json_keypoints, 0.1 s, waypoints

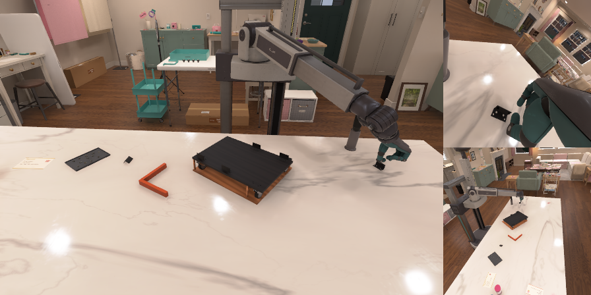R 621 506 36, 0 0 -100, -30 95 0, 2, tips 17 32 104, 18 63 105, 6 37 87, -9 31 78, -18 32 71. Base. Camera 1448 -51 573, -85 -8 -52, -9 100 -1
{"arm": {"points": [620.9, 506.3, 156.1, 624.8, 495.7, 36.1, 618.1, 517.1, 36.1], "thumb": [17.5, 32.4, 103.8], "index": [18.4, 63.1, 104.8], "middle": [6.3, 36.6, 87.1], "ring": [-8.5, 31.3, 78.3], "little": [-18.0, 32.5, 70.6]}, "base": [0.0, 0.0, 0.000]}

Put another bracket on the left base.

{"arm": {"points": [613.2, 504.8, 143.2, 617.1, 494.1, 23.2, 610.3, 515.6, 23.2], "thumb": [17.3, 32.2, 104.2], "index": [18.4, 63.3, 104.9], "middle": [6.1, 36.4, 86.8], "ring": [-8.5, 31.5, 77.1], "little": [-17.9, 32.5, 70.7]}, "base": [0.0, -0.1, 0.000]}
